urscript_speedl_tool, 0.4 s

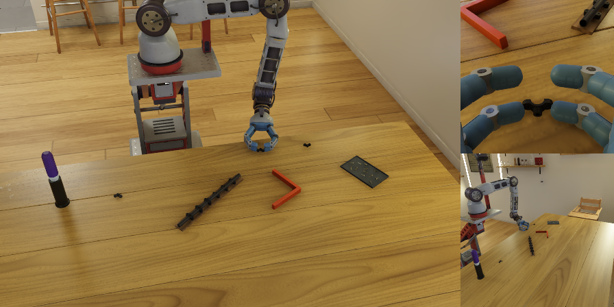R 122 1093 1322, -6 44 -90, -100 1 7, 22, tips 18 -19 131, 18 19 130, -18 20 131, -18 -20 131. Base. Camera 1125, 0 64 76, 100 -1 0

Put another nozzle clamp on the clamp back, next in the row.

speedl(in_tool([0.058, 0.048, 0.035, -0.40, -0.13, 0.71]), a=5)
rq_move(211)
set_thumb([0.000, 0.000, 0.000])
set_index([0.000, 0.000, 0.000])
set_middle([0.000, -0.003, -0.001])
set_ring([0.000, 0.002, 0.000])
set_base([0.000, 0.000, 0.000])
